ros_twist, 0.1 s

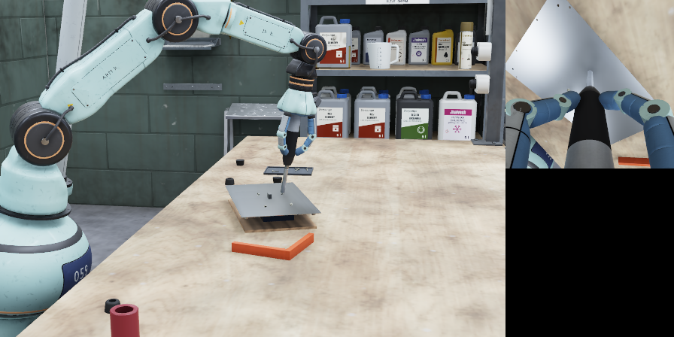R 453 332 917, -16 -1 -99, 57 -82 -8, 24, tips 0 -19 146, 16 10 145, -18 11 146. Base. Camera 684 -1395 1244, -18 96 -21, 98 18 -1

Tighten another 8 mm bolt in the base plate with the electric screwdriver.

twist: {linear: {x: -0.005, y: 0.013, z: -0.021}, angular: {x: 0.00, y: 0.00, z: 0.00}}
gripper: {position: 0.009}
thumb: {thumb_x: 0.000, thumb_y: 0.000, thumb_z: 0.000}
index: {index_x: 0.000, index_y: 0.000, index_z: 0.000}
middle: {middle_x: 0.000, middle_y: 0.000, middle_z: 0.000}
cmd_vel: {linear: {x: 0.000, y: 0.000}, angular: {z: 0.00}}
